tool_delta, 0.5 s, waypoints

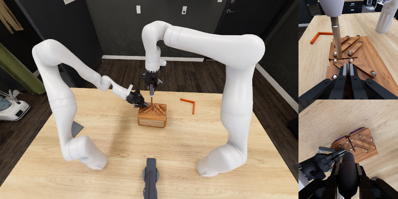R 15 492 504, -1 100 -1, 84 1 -55, 29. L -30 658 500, 86 47 -20, -23 0 -97, 4. Camera 1581, 0 77 64, 100 0 0

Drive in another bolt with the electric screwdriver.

R500500499500500500491 L498501501500500500502
